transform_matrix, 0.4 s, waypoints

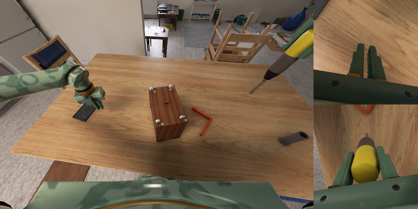R 447 -389 425, -1 9 -100, 99 13 0, 37. L 468 302 112, -1 0 -100, 25 -97 0, 8. Base. Head 0 54. Camera 154 0 568, 59 0 -81, 0 -100 0
right matrix: -0.133 0.991 -0.009 0.447 0.987 0.133 0.092 -0.389 0.092 0.003 -0.996 0.425; gripper: 0.037
left matrix: 0.969 0.245 -0.006 0.468 0.245 -0.969 -0.001 0.302 -0.006 0.000 -1.000 0.112; gripper: 0.008
base: 0.000 0.000 0.000
head: 0.000 0.941

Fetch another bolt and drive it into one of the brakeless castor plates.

right matrix: -0.130 0.991 -0.016 0.447 0.987 0.131 0.089 -0.388 0.090 -0.004 -0.996 0.426; gripper: 0.000
left matrix: 0.755 0.655 -0.001 0.479 0.655 -0.755 -0.002 0.337 -0.002 0.001 -1.000 0.098; gripper: 0.009
head: 0.000 0.939
